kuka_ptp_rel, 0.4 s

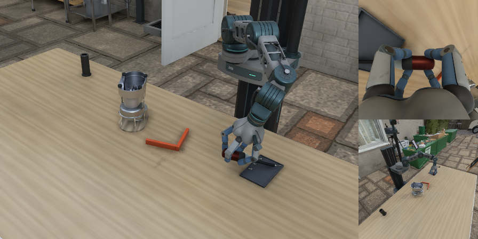R joints -7 -40 67 52 43 65 102, 634 273 63, 11 -32 -94, -8 -95 31, 49, tips 0 -34 156, 33 0 156, 0 35 156, -34 0 156. Torso joints 584. Base. Camera 1612 740 888, -68 -49 -54, -60 80 3

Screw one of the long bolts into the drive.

PTP_REL {A1 1.80, A2 -2.92, A3 0.69, A4 -1.16, A5 0.11, A6 0.46, A7 0.67}
GRIP(34.9)
SET_middle({middle_x 0.0, middle_y 0.8, middle_z 1.0})
